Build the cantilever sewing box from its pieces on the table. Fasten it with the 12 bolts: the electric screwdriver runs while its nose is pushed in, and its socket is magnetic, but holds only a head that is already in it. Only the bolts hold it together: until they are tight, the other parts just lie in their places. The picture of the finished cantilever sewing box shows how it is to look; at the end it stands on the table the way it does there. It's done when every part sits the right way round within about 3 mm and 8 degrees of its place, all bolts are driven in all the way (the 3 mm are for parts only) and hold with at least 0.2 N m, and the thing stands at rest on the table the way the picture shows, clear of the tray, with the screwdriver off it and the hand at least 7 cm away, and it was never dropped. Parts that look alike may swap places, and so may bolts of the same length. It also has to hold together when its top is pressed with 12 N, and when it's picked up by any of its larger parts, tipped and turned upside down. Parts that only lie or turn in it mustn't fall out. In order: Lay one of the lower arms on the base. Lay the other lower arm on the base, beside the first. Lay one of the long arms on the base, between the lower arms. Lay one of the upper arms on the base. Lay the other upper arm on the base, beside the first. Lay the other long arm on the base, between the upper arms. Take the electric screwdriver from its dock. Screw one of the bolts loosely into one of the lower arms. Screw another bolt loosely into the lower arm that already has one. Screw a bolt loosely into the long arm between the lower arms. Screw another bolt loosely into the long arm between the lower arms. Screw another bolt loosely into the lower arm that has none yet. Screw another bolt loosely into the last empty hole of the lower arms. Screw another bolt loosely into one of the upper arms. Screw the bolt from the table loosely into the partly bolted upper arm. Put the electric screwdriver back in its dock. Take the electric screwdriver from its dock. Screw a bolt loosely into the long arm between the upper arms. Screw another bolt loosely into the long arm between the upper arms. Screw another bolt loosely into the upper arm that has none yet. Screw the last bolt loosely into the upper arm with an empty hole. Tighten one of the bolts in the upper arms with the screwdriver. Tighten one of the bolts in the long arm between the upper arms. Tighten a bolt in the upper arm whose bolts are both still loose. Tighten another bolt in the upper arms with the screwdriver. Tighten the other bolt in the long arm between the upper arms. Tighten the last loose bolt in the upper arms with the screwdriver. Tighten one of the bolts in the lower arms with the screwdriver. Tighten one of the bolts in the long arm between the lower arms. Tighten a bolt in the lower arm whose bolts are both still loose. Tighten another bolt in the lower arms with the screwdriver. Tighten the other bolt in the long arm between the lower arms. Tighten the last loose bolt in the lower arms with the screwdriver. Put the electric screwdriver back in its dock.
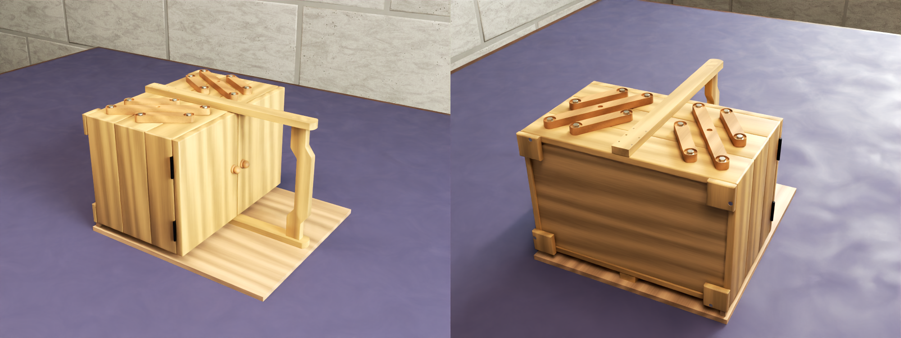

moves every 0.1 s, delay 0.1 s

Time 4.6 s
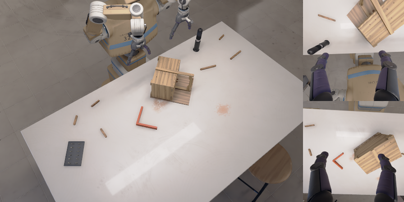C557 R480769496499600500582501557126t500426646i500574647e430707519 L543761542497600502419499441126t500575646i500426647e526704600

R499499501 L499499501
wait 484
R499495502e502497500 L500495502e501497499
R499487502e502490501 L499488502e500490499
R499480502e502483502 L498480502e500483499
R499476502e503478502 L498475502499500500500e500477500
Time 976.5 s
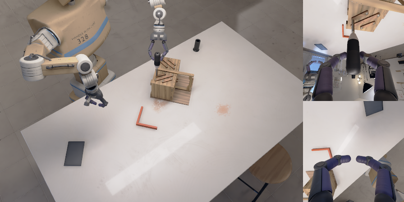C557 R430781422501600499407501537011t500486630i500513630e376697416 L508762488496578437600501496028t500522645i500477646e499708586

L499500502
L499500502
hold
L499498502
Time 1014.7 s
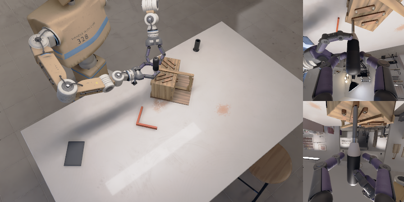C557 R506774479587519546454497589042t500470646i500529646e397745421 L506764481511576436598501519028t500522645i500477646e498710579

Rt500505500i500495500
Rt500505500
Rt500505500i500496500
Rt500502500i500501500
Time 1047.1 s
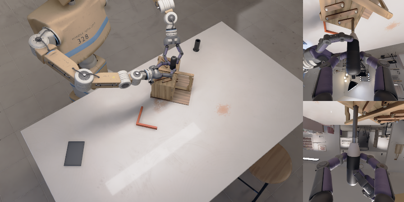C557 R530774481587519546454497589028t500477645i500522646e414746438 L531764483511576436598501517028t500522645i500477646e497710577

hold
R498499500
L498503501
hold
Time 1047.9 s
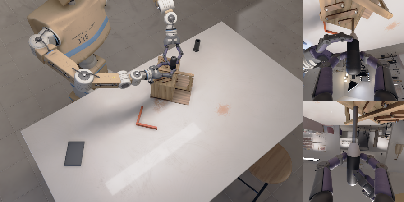C557 R530774481587519546454497589028t500477645i500522646e414746438 L531764483511576436598501517028t500522645i500477646e497711577

R498498501
hold
hold
hold
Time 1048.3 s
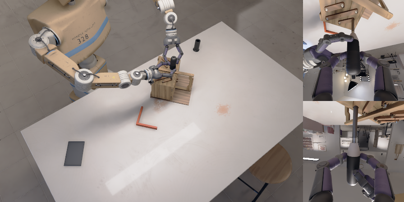C557 R530774481587519546454497589028t500477645i500522646e414746438 L531764483511576436598501517028t500522645i500477646e497711577

R498499501
L498503501i500541478
Ri500461480
hold
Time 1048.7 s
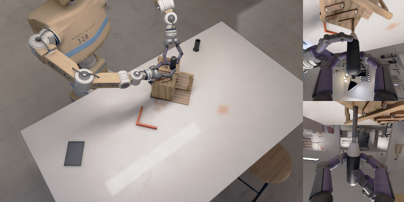C557 R530774481587519546454497589028t500477645i500522646e414746438 L531764483511576436598501517028t500522645i500477646e497711577

hold
hold
R498498500
hold
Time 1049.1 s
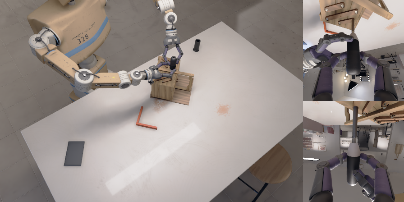C557 R530774481587519546454497589028t500477645i500522646e414746438 L531764483511576436598501517028t500522645i500477646e497711577

hold
L499503501
hold
R498498500500500500500
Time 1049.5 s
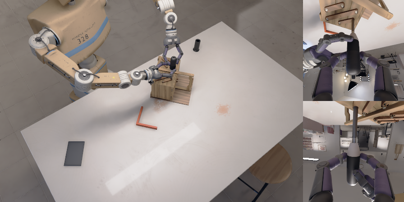C557 R530774481587519546454497588028t500477645i500522645e414746438 L531764483511576436598501518028t500522645i500477646e497711577

hold
R498499500
hold
hold
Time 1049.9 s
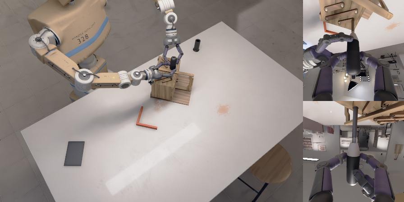C557 R530774481587519546453497588028t500477645i500522646e414746438 L531764483511576436598501517028t500522645i500477646e497711577

hold
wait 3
R498498500t500515495i500479492 L498501502
R498496500t500499500i500499500 L498500501
R498495500t500498500i500502500 L498498501
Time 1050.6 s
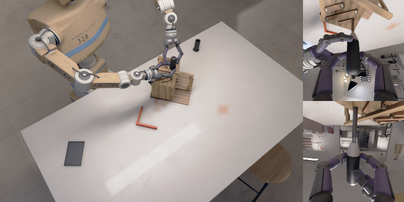C557 R530774481587519546453497588030t500476645i500523646e414746438 L531764483511576436598501518028t500522645i500477646e497711577

R498494500t500496500i500504500e503494502 L498497501
R499494500t500492500i500508500
Rt500491500i500509500 L498498501
Rt500495500
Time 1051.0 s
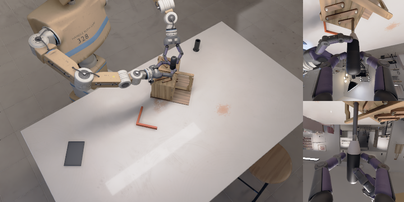C557 R530773481587519546454497588045t500468645i500530646e414744438 L531764483511576436598501518028t500522645i500477646e497710577

Ri500503500
Rt500500501 L498498500
hold
hold
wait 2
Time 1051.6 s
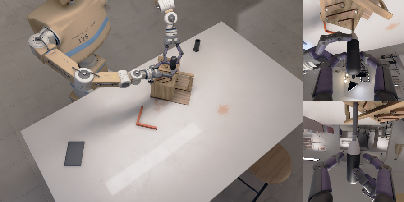C557 R530773481587519546454497588050t500467646i500533646e414744438 L531764483511576436598501518028t500522645i500477646e497710577

hold
hold
hold
hold
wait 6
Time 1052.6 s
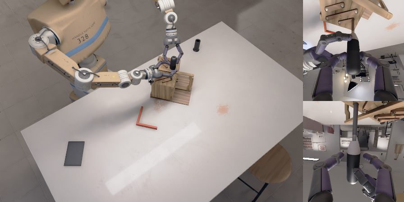C557 R530773481587519546454497588050t500467646i500533646e414744438 L531764483511576436598501518028t500522645i500477646e497710577

hold
hold
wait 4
R498497500 L498496501
R498492500 L498491501
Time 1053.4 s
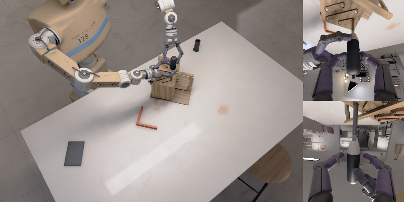C557 R530773481587519546454497588050t500467646i500533646e414744438 L531764483511576436598501518028t500522645i500477646e497710577

R498487503 L498485503
R500486511 L500484513
R502487518 L502488521
R503494519 L502494521500500499500
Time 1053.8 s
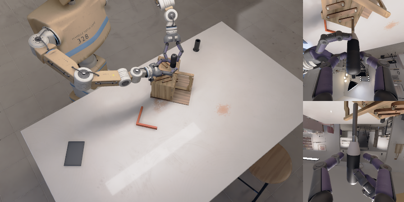C557 R530769482587519546454497589050t500467646i500533646e415742438 L531760485511576436598501518028t500522645i500477646e497708578

R502500514 L501500514
R499502506 L499503506
R498502501 L497502501
R498502499 L497501500
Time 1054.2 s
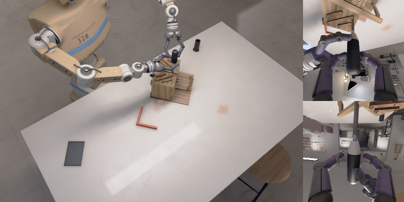C557 R532768489587519546453497588050t500467646i500533646e417742441 L533759491511576436598500518028t500522645i500477646e499708584

R498501500 L498500501
R497501500 L498500501
hold
L498499500
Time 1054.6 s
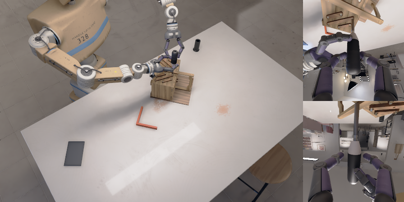C557 R532770488587519546454497588050t500467646i500533646e417743441 L533761491511576436598500518028t500522645i500477646e499709585

hold
hold
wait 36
R498499500
R498500501 L498498500
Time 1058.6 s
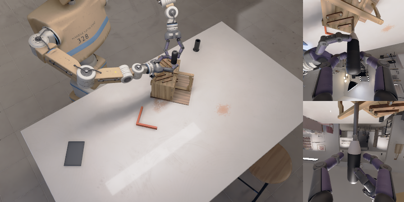C557 R532770488587519546454497588050t500467646i500533646e417743441 L533761491511576436598500518028t500522645i500477646e499709585

R498500501 L498500499
R498500501 L497501499
R498501500 L497500499
R498501500 L498500500
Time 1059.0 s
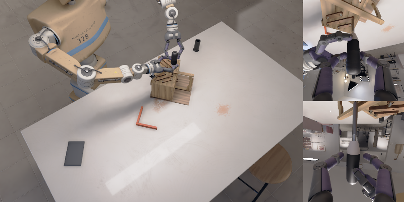C557 R532771489587519546454497589050t500467646i500533646e417744442 L533762490511576436598500518028t500522645i500477646e499709584

R498500500 L498500500
R498500500 L498500501
R498501500 L498501501
R498501500 L498502501
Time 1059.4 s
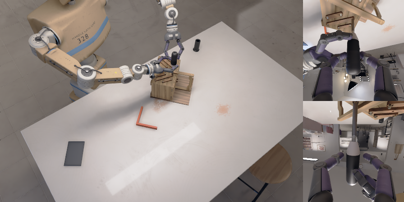C557 R532772489587519546453497588050t500467646i500533646e417744442 L533763490511576436598500518028t500522645i500477646e499710584

R498501500 L498502500
R498501500 L498503500
R498501500 L498504500
R499501500
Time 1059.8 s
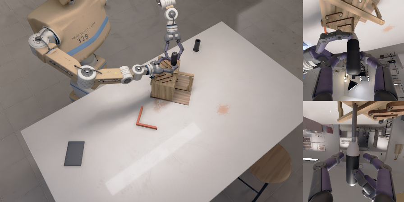C557 R532773489587519546454497588050t500467646i500533646e417745442 L533763490511576436598500518028t500522645i500477646e499710584

L498503501
R498499500
hold
hold
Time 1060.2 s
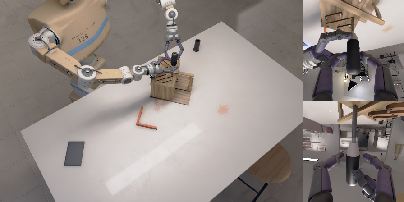C557 R532773489587519546454497588050t500467646i500533646e417745443 L533764490511576436598500518028t500522645i500477646e500711584

Rt500505500i500496501
R498499500
Rt500506499i500495500
Rt500506500i500495500
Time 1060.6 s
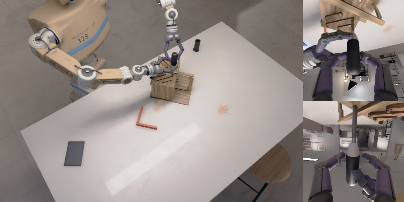C557 R532774489587519546454497588041t500471646i500529647e417746442 L533764490511576436598500518028t500522645i500477646e500711584

Rt500505500i500494500
Rt500505500i500495500
Rt500499500i500495500
Ri500495500 L498502500
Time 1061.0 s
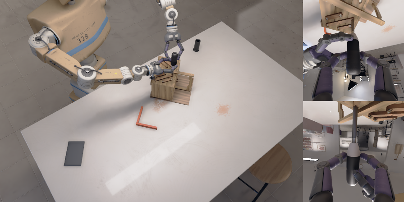C557 R532774488587519546454497589033t500475646i500525647e417746442 L533764490511576436598500518028t500522645i500477646e500711584

Rt500506498i500493498
Rt500519494i500478492
Rt500530488i500466483
Rt500531486i500461479
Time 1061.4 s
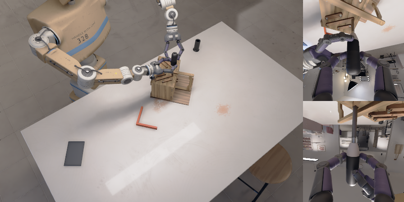C557 R532774488587519546454497589029t500476646i500522646e417746442 L533764490511576436598500518028t500522645i500477646e500711584

Rt500531486i500460478
Rt500530486
hold
hold
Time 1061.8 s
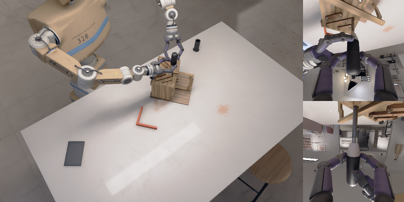C557 R532774488587519546454497589028t500477646i500522646e417746443 L533764490511576436598500518028t500522645i500477646e500711584

hold
hold
L498502501
hold
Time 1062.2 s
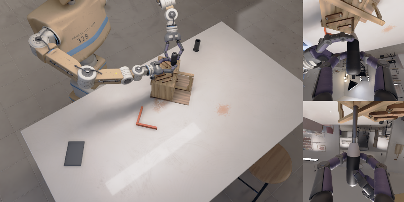C557 R532774488587519546454497589028t500477646i500522646e417746443 L533764490511576436598500518028t500522645i500477646e500711584

hold
L499503500
hold
hold
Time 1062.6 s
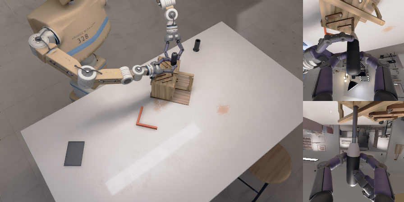C557 R532774488587519546454497589028t500477646i500522646e417746443 L533764490511576436598500518028t500522645i500477646e500711584

L498503501
hold
hold
hold
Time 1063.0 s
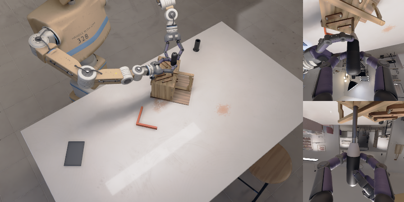C557 R532774488587520546454497589028t500477646i500522646e417746443 L533764490511576436598500518028t500522645i500477646e500711585

R497498500
hold
hold
hold
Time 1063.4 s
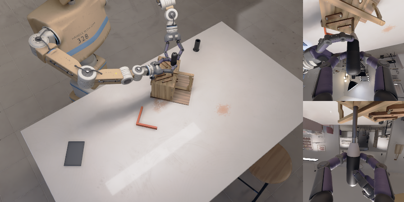C557 R532774488587519546454497589028t500477646i500522646e417746443 L533764490511576436598500518028t500522645i500477646e500711585

hold
R497498500
hold
hold
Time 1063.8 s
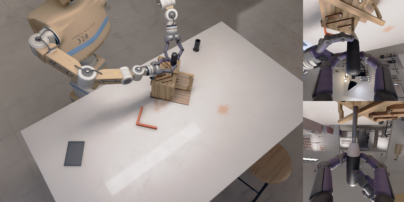C557 R532774488587519546454497589028t500477646i500522646e417746443 L533764490511576436598500518028t500522645i500477646e500711585

hold
hold
hold
hold
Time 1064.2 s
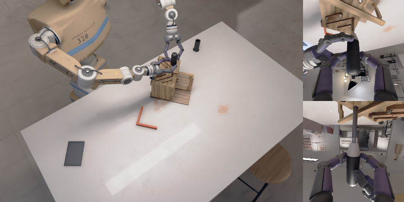C557 R532774488587519546454497589028t500477646i500522646e417746443 L533764490511576436598500518028t500522645i500477646e500711585

hold
L499503501
hold
R498499501
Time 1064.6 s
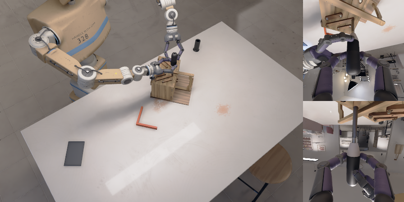C557 R532774488587519546454497589028t500477646i500522646e417746443 L533764490511576436598500518028t500522645i500477646e500711585

L498503500
L498503500
hold
R497499500 L499503501
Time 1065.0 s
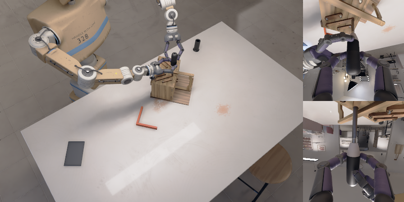C557 R532774489587519546454497589028t500477646i500522646e417746443 L533764490511576436598500518028t500522645i500477646e500711585

hold
hold
hold
hold
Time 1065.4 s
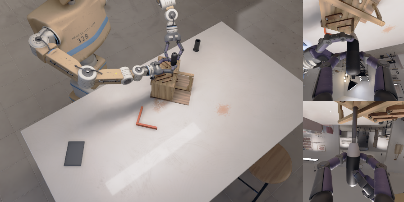C557 R532774489587519546454497589028t500477646i500521646e417746443 L533765490511576436598500518028t500521645i500477646e500711585

hold
hold
R497498500t500524490i500467484
R497497500t500510497i500486496 L499501500
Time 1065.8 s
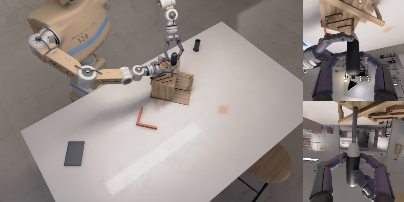C557 R532774489587519546454497589028t500477646i500521646e417746443 L533765490511576436598501518028t500521645i500477646e500711585

R497496500t500499500i500501500 L499499500
R497494500t500497500i500503500 L498498501
R497493500t500496500i500505500 L498498501
Rt500491500i500510500 L498498501
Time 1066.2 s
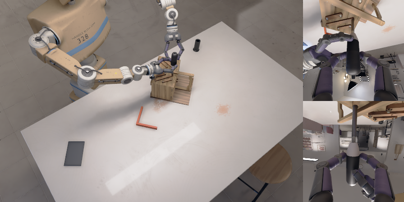C557 R532773489587519546454497589034t500473646i500524646e417745442 L533764490511576436598501518028t500522645i500477646e500711584

Rt500491500
Rt500495500i500506500
Rt500499500
Rt500501500
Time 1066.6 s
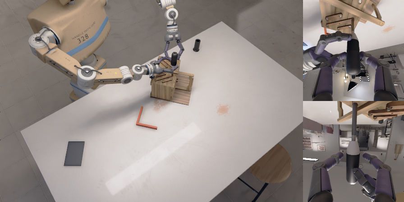C557 R532773489587519546454497588050t500466646i500533646e417745442 L533764490511576436598500518028t500522645i500477646e499711584

hold
hold
hold
hold
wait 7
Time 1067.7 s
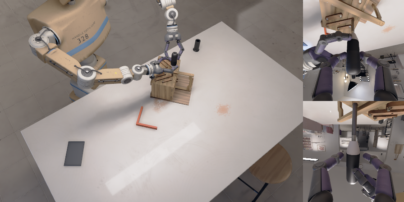C557 R532773489587519546454497588050t500466646i500533646e417745442 L533764490511576436598500518028t500522645i500477646e499711584

hold
hold
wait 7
R498495500 L498496500
R498491500 L498492500
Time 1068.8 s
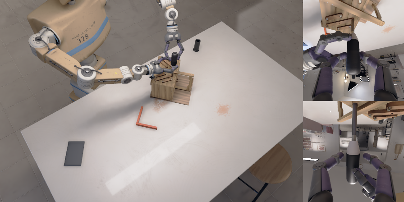C557 R532773489587519546454497588050t500466646i500533646e417745442 L533764490511576436598501518028t500522645i500477646e499710584

R493487501 L494486500
R486484503 L487481502
R479487504 L479486505
R474494505 L473492507
